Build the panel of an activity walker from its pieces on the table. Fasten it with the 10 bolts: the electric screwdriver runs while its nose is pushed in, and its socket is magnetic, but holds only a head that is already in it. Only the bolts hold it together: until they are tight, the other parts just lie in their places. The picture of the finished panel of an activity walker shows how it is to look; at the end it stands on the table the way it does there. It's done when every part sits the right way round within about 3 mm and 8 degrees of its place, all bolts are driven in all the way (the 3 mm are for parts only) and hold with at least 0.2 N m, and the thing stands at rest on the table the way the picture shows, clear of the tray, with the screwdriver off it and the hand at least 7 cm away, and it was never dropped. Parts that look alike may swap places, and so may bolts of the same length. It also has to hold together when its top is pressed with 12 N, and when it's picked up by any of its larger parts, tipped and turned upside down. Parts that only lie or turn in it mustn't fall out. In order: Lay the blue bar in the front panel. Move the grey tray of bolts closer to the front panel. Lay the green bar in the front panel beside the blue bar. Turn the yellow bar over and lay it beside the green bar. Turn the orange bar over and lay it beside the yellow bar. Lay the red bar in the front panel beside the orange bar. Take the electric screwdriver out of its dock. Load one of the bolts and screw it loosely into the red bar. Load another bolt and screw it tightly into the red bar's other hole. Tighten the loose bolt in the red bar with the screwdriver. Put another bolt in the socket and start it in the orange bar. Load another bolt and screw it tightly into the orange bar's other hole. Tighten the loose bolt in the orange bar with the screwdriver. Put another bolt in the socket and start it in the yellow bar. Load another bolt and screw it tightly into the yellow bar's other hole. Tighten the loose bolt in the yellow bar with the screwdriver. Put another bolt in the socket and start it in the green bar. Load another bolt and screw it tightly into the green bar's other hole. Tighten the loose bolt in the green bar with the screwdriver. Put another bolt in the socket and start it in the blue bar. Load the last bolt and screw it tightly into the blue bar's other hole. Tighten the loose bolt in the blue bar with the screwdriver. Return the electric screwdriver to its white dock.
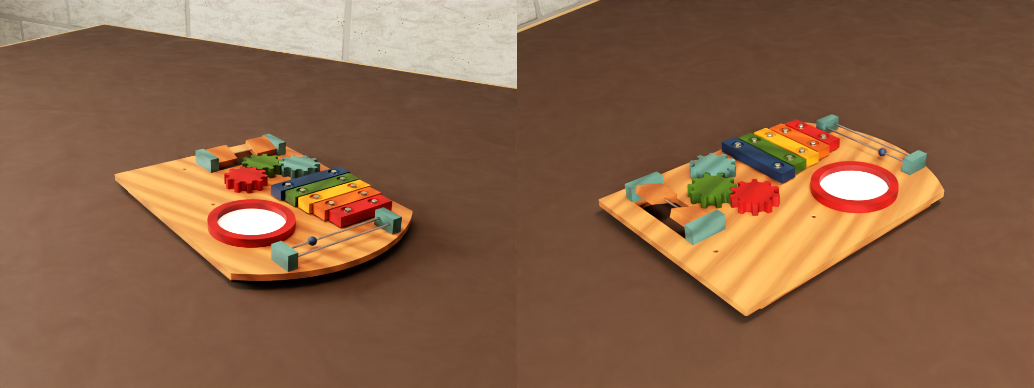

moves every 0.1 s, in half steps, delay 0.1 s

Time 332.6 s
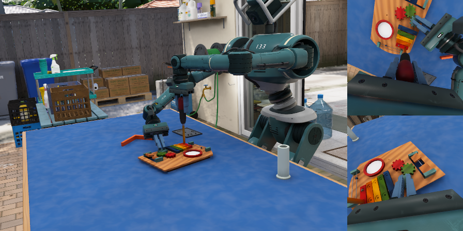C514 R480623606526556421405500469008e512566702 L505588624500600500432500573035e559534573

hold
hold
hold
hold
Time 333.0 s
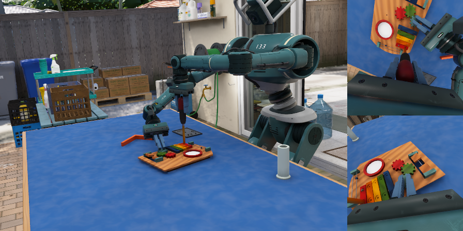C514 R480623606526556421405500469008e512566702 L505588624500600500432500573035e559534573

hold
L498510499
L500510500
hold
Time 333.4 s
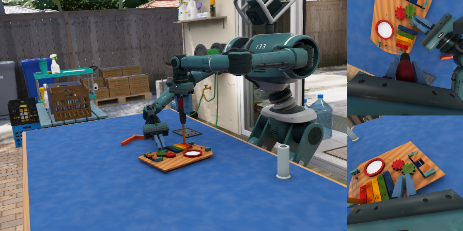C514 R480623606526556421405500469008e512566702 L505588624500600500432500573035e559534573

hold
hold
hold
hold
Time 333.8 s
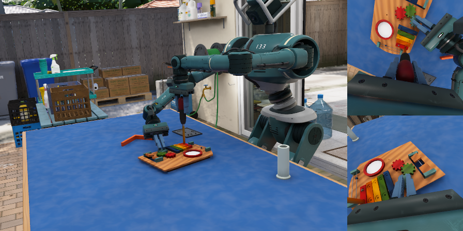C514 R480623606526556421405500469008e512566702 L505588624499600500431500573035e559534573

hold
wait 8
L498506499
L497496501
L499484502
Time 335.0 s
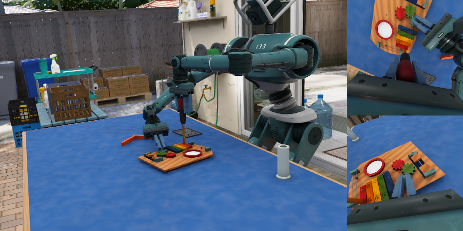C514 R480623606526556421405500469008e512566702 L505588624499600500432500573035e559534573

L501480498
L504476493
L511484481
R502520504 L518490473
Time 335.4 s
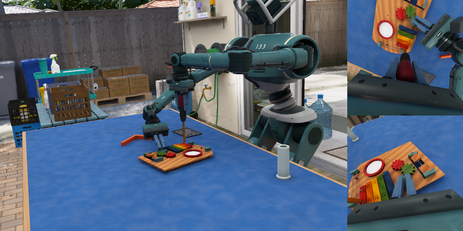C514 R480623606526556421405500469008e512566702 L506585624500600500432500573035e559532572

L520498470
L517504475
L509510484
L502510492
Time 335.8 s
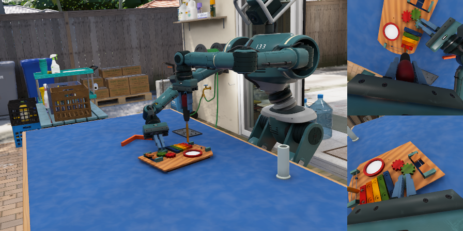C514 R480623606526556421405500469008e512566703 L510584619500600500432500573035e563532566

hold
L498502499
hold
hold
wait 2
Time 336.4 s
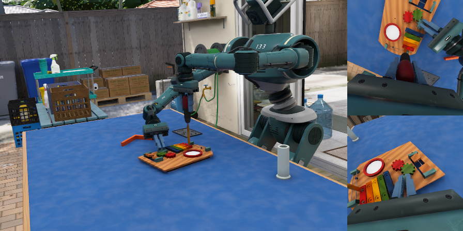C514 R480623606526556421405500469008e512566703 L510586618500600500432500573035e563533565

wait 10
L497502498
L497504498
hold
L497504501
L496504500
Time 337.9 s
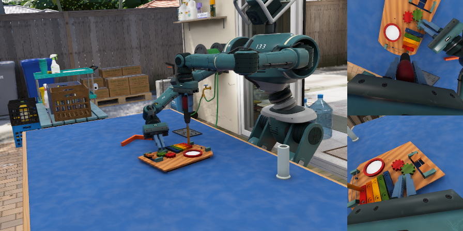C514 R480623606526556421405500469008e512566703 L510586618500600500432500573035e563533566

L495506497
L498504496
L500506496
L504504498
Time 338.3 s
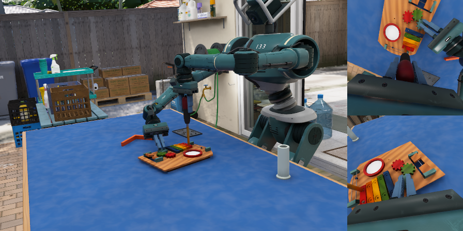C514 R480623606526556421405500469008e512566703 L510586617500600501432500573035e563533566

L504504500
L501504503
L498504503
L496504502
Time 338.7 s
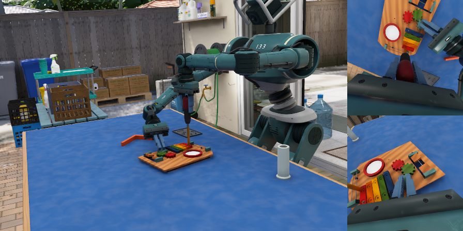C514 R480623606526556421405500469008e512566703 L510586618499600500432499573035e564533565

L495504502
L494502499
L496502495
L498504496
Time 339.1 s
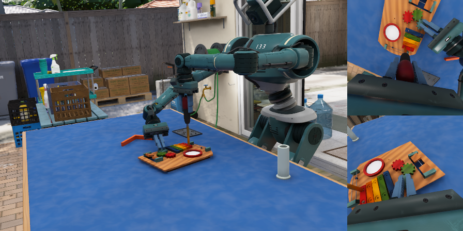C514 R480623606526556421405500469008e512566703 L510586618500600500432501573035e563533566

L501502498
hold
hold
hold
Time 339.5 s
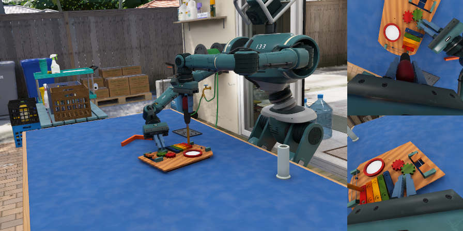C514 R480623606526556421405500469008e512566703 L510586618500600500432500573035e563533565

hold
Le499510502
Re502496492
Le499506502
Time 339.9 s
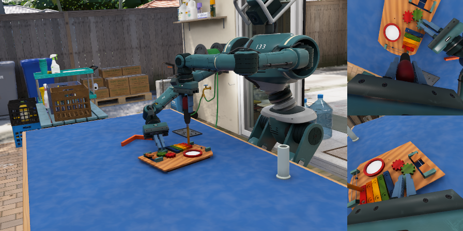C514 R480623606526556421405500469008e512567703 L510586618500600500432500573035e563534565

Re504494489
Le499508502
hold
hold
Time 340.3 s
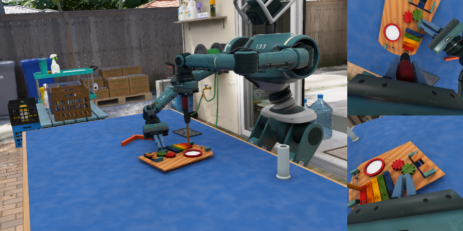C514 R480623606526556421405500469008e511566703 L510586618500600500432500573035e563533566

hold
L498502499
hold
hold
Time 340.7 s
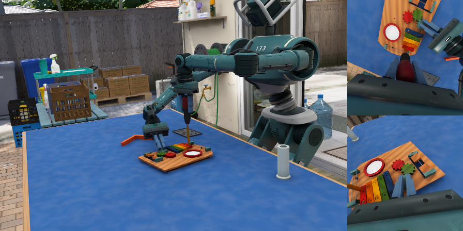C514 R480623606526556421405500469008e511566703 L510586618500600500432500573035e563534566

hold
hold
L498504499
L498508499
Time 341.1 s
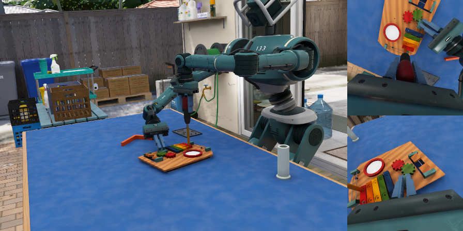C514 R480623606526556421405500469008e511566703 L510586618500600500432500573035e563534566

L498512499
L498514499
L498514499
L498514499
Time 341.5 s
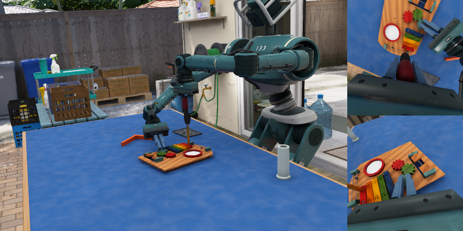C514 R480623606526556421405500469008e511566703 L510587618500600500432500573034e563535566

hold
hold
L498510499
hold
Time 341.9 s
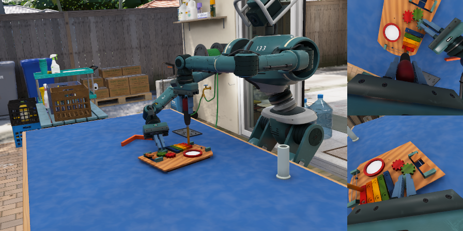C514 R480623606526556421405500469008e511566703 L510588618500600500432500573035e563535566

hold
L498510499
hold
hold
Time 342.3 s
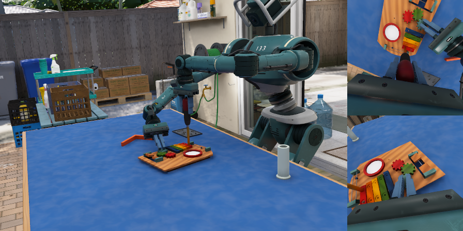C514 R480623606526556421405500469008e511566703 L510588618500600500432500573035e563535566

L498510499
hold
L498510499
hold
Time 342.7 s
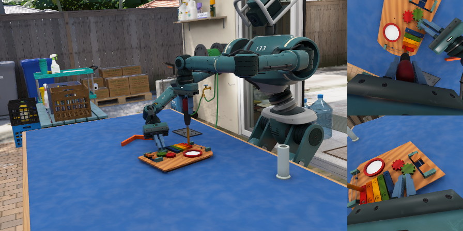C514 R480623606526556421405500469008e511566703 L510588618500600500432500573035e563535566

L500510500
hold
hold
hold
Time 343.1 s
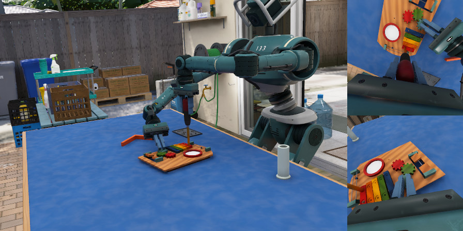C514 R480623606526556421405500469008e511566703 L510588618499600500432500573035e563535565

hold
hold
hold
hold
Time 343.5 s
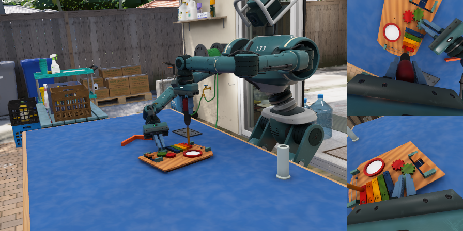C514 R480623606526556421405500469008e511566703 L510588618500600500431500573034e563535565

hold
hold
hold
hold
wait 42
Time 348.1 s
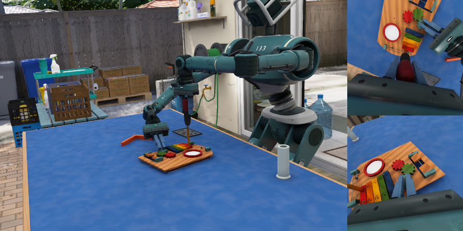C514 R480623606526556421405500469008e511566703 L510588618500600500432500573034e563535565

hold
hold
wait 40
L498506499
L497496501
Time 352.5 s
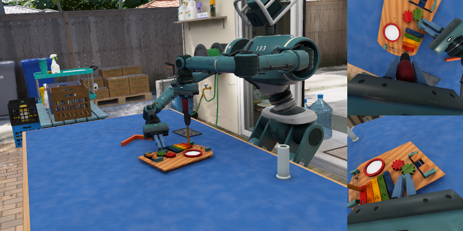C514 R480623606526556421405500469008e511566703 L510588618500600500432500573034e563535565

L497486501
L500478500
R502512505 L500464500
R500492512 L498462499
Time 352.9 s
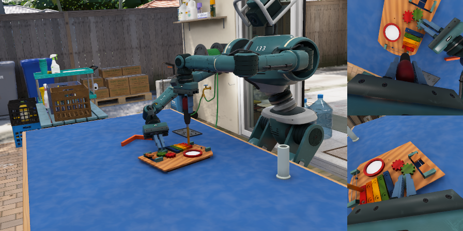C514 R480623606526555421405500469008e511566703 L510586618500600500432500573034e563534566

R495470525 L496470500
R483450550
R474450577 L500492500
R469460595
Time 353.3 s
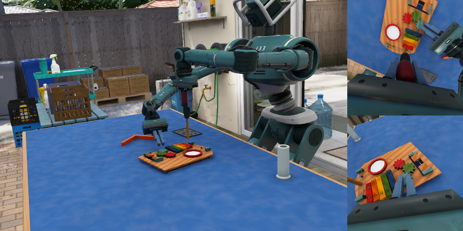C514 R479618611526557422405500469008e509562710 L510580618500600500432500573034e563531566

R471472601501500498500
R473480604504500498500 L500500500
R486488605513506494500
R513496599529518485500e507448580
